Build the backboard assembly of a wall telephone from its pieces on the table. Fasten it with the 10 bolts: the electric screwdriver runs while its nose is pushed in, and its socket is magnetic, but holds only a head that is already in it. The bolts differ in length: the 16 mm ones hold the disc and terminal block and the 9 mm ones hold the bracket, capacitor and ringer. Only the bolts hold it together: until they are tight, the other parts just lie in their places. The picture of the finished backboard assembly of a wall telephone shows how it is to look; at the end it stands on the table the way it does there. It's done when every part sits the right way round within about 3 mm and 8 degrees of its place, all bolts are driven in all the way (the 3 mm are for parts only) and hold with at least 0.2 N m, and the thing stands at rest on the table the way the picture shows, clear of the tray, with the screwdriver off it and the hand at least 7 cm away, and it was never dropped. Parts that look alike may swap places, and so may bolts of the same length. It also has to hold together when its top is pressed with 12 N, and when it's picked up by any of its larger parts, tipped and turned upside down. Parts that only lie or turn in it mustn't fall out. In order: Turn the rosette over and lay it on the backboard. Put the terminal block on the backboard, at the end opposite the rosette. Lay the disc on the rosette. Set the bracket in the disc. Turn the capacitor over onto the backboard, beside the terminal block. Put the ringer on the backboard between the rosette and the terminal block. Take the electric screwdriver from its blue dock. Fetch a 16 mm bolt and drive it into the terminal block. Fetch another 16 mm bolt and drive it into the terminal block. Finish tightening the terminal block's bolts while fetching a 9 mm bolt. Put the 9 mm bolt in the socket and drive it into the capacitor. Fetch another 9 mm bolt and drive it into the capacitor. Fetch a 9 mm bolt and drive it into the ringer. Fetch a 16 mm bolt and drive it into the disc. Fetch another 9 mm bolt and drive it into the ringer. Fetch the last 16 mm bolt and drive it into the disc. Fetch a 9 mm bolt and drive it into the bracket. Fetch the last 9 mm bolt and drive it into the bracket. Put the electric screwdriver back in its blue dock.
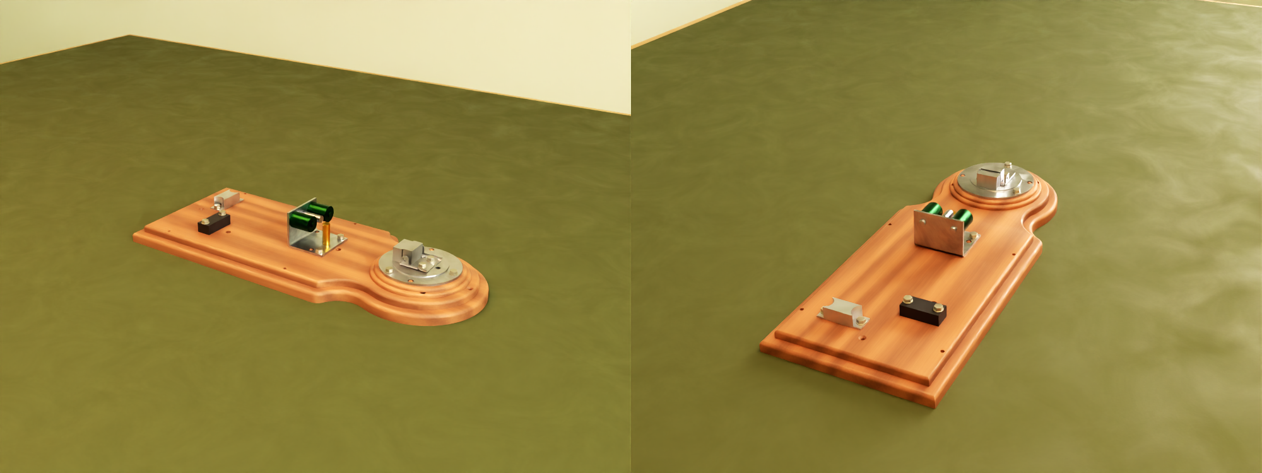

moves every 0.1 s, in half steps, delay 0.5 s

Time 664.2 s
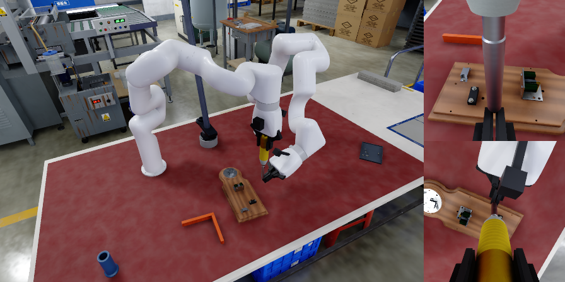C536 R542645437501600500565499424034e441578474 L546692438417541463459501591002e581581522

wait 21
L500502500500500500514
L500502500500500500504
L503502502
L520500507
L538500516
L553500523
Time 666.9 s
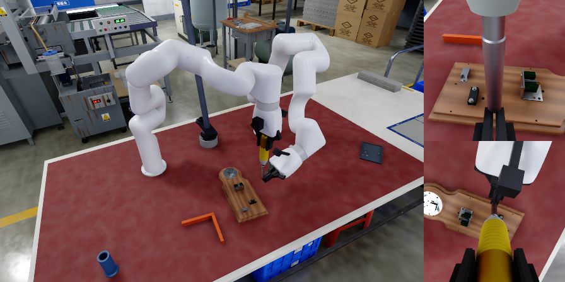C536 R542645437501600500563499423034e441578474 L546692438417541462459501591002e581581522

L558500526
L551500522
L532500514
L514500505
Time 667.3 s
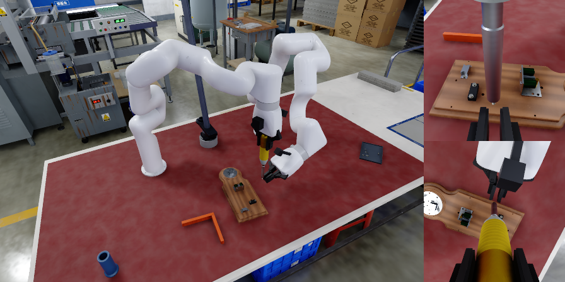C536 R542645437501600500563499423034e441578474 L550692440417541462459501591010e582581523

R500498500 L507500500
hold
hold
L500500500
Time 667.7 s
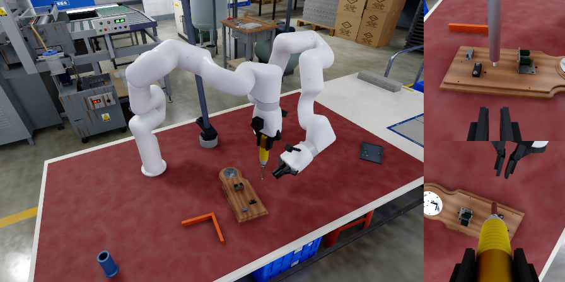C536 R542645437501600500563499423034e441578474 L560692445417541462459501591010e585581525

hold
hold
hold
hold
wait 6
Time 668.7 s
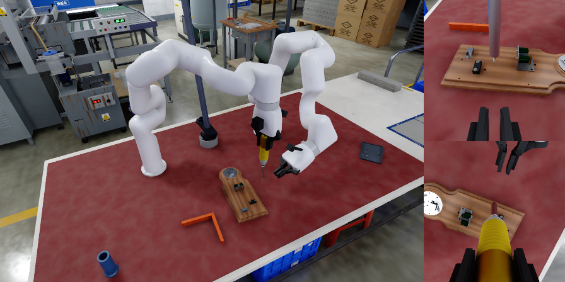C536 R542645437501600500563499423034e441578474 L561692445417541462459501591010e585581525

hold
hold
hold
hold
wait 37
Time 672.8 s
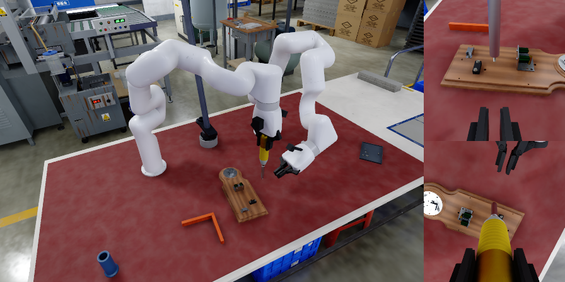C536 R542645437501600500563499423034e441578474 L561692445417541462459501591010e585581525

hold
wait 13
R497496500 L503500500503500500500
R488486506 L514500501514492501500
R473474509 L529502502528482503500
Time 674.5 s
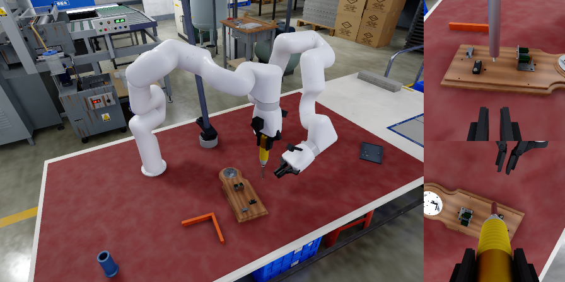C536 R542645437501600500563499423034e441578474 L561692445417541462459501591010e585581525

R455468513 L549502505544472508500
R438474516 L565502504557466511500
R426494521 L581502506564458511500
R426518524500500503500 L577504511564456511500
R430544522 L577504511564450511500
R439552517 L576502510564448511500
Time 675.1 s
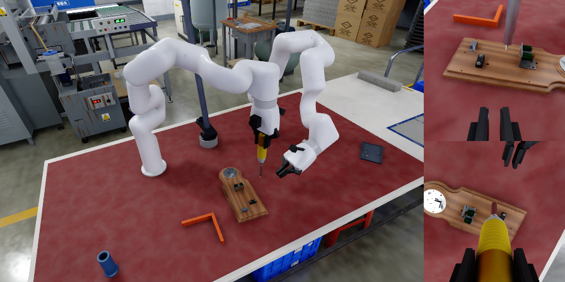C536 R538642438501600499564499423034e436576477 L565693445420545462451487586010e584580526

R453556512 L576504513563446513500
R468554509 L577504511559444512500
R481546505 L576506515557442511500
R490538503 L572506517554440511500
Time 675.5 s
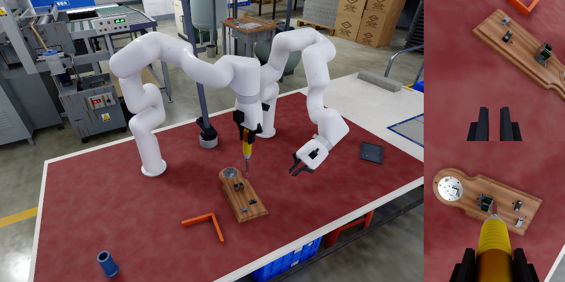C536 R522643443500600500564500423034e422573486 L582693447427557461432448551010e584579529

R499532502 L577502518553438510500
R502528501 L577502521552436512500
R503514500 L573502523547434511500
R501502498500500500500 L571504529547430511500
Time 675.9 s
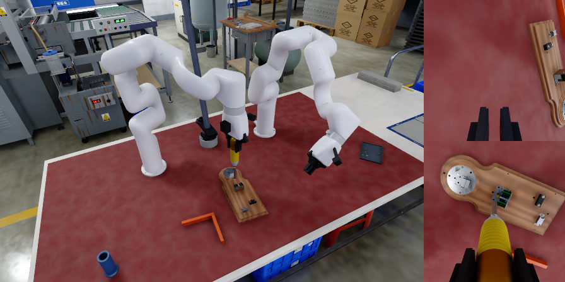C536 R513656445500600500563500423034e418573489 L598694450438568462429430492010e585579530

L573504530544430508500
L575502527541430509500
L574502529538428509500
L571502532535426507500
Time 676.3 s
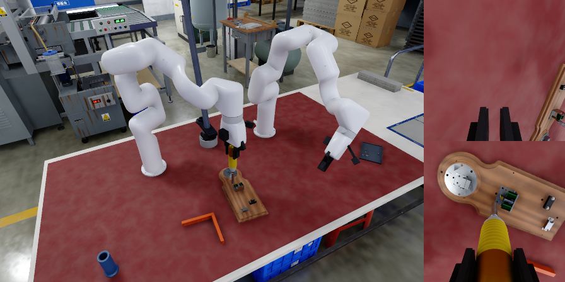C536 R513662445500600500563500423034e419573488 L615695454449578464452439437010e586579531

L570504533532424507500
L570502533530424507500
L570502533528422506500
L567504534525422504500
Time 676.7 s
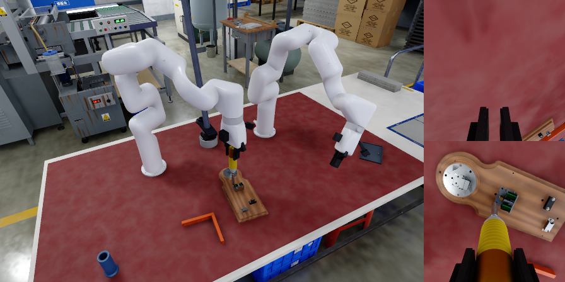C536 R513663445500600500563500423034e419573488 L631695460462586466500463407010e586579532

L566504535522422504500
L572504540519420505500
L572504540516420502500
L564506541512420501500
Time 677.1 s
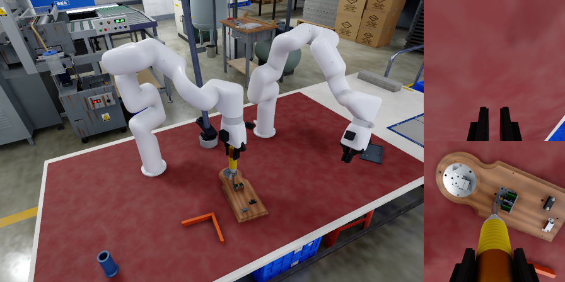C536 R513663445500600500563500423034e419573488 L646696468475592469554487417010e587579531

L562504540510420500500
L566506545507418500500
L562504540503420500500
L566506545504420498500
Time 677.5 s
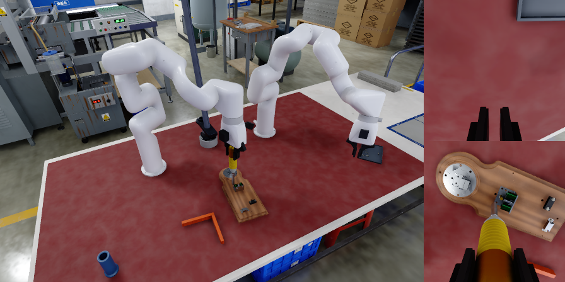C536 R513663445500600500563500423034e419573488 L662697476489596473592500462010e589581529

L552510534501436498500
L535518524500452497500
L519524517501470498500
L506524505501488498500
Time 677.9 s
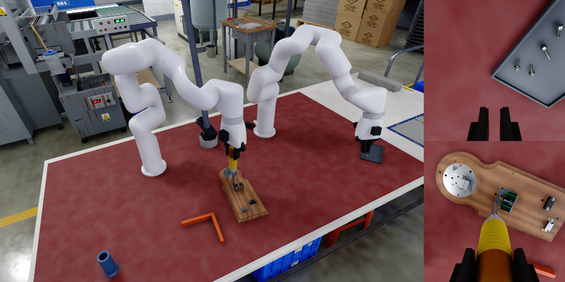C536 R513663445500600500563500423034e419573488 L676698485504597477598501522010e591582526

L502516501
L500506503
hold
hold
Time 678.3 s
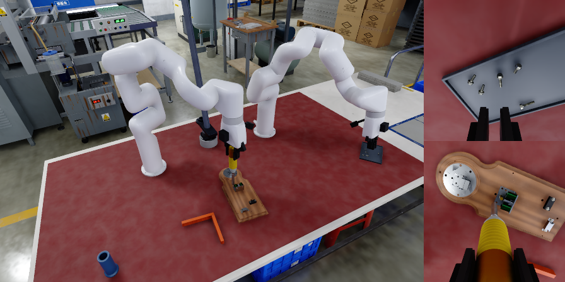C536 R513663445500600500563500423034e419573488 L686701493514597482578500562010e593585522

hold
hold
hold
hold
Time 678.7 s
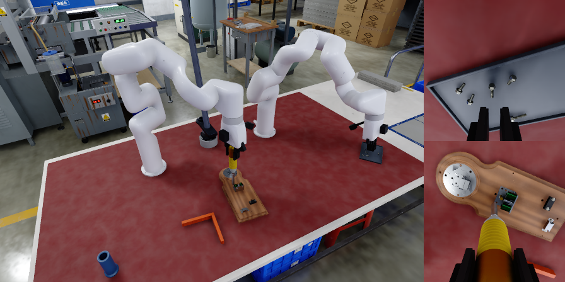C536 R513663445500600500563500423034e419573488 L687703493515597483577500564010e594586521

hold
hold
hold
hold
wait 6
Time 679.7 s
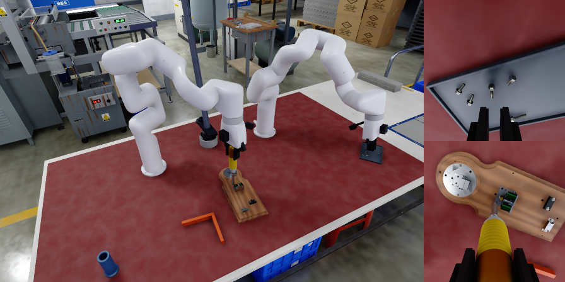C536 R513663445500600500563500423034e419573488 L687703493515597483577500564010e594586521

hold
hold
hold
hold
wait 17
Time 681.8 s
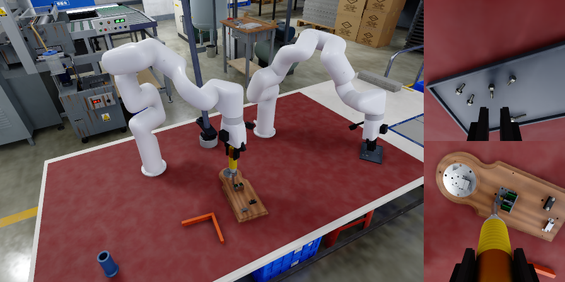C536 R513663445500600500563500423034e419573488 L687703493515597483577500564010e594586521

hold
hold
hold
hold
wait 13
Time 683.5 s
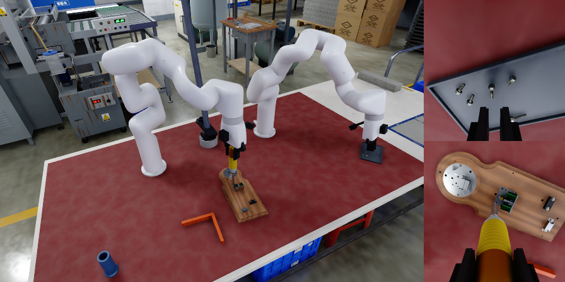C536 R513663445500600500563500423034e419573488 L687703493515597483577500564010e594586521

hold
hold
hold
hold
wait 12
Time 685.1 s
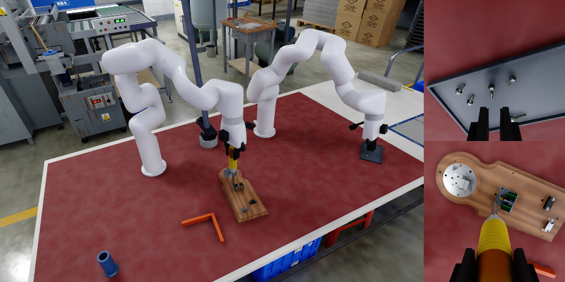C536 R513663445500600500563500423034e419573488 L687703493515597483577500564010e594586521

hold
hold
hold
hold
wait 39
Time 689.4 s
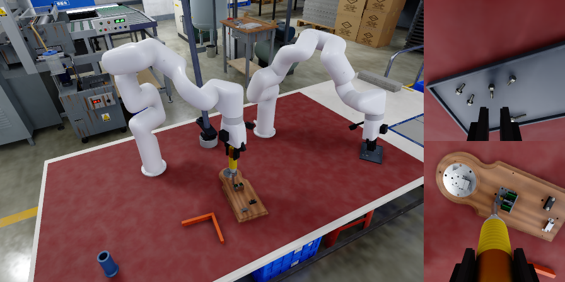C536 R513663445500600500563500423034e419573488 L687703493515597483577500564010e594586521

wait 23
R503498500 L498508499
R506500495 L500520497499500502500
R505502494 L500528497
R501502496 L501522498
L500512500
R500500500 L500504500
L500500500
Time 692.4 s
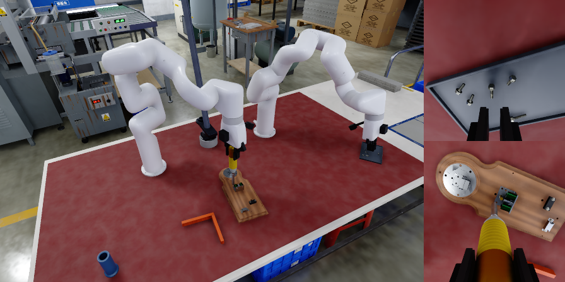C536 R513663445500600500563500423034e419573488 L686704493515597483577500564010e595587520

hold
L500500500
hold
hold
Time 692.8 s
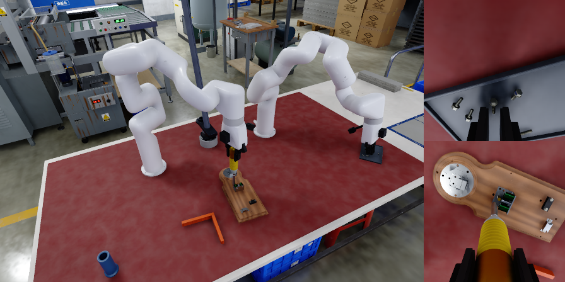C536 R513663444500600500563500423034e420573488 L687708493514597483577501564010e596589519

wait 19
R502498501499500502500
hold
hold
R500500500
R500502500
R500504500
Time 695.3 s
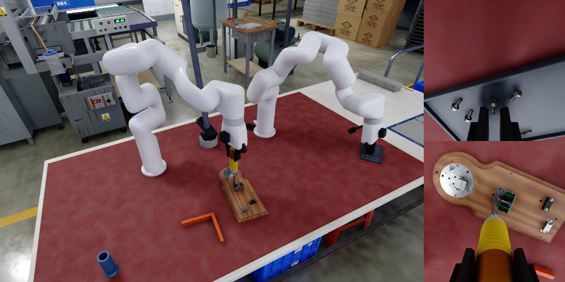C536 R513664444499600500563500423034e420573488 L686709493514597482577501564010e596589519

R500502500
R500502500 L500504500
R500502500 L500506500
R500502500 L500506500
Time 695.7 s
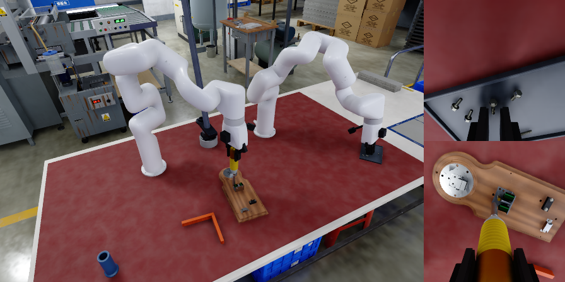C536 R514664445499600499563500423034e420573487 L686709493514597482577501564010e596589519

R500502500 L500502500500500500490
R500502500
hold
hold
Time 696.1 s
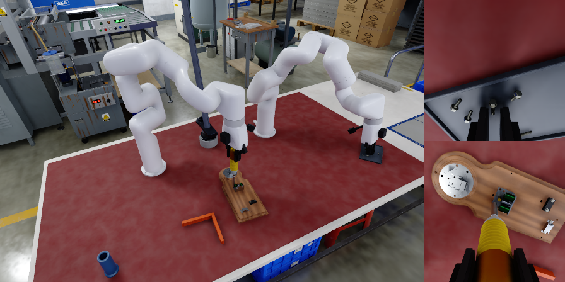C536 R514665445499600499563500423034e421573487 L686709493514597482577501564010e597589519

hold
hold
hold
L500492500
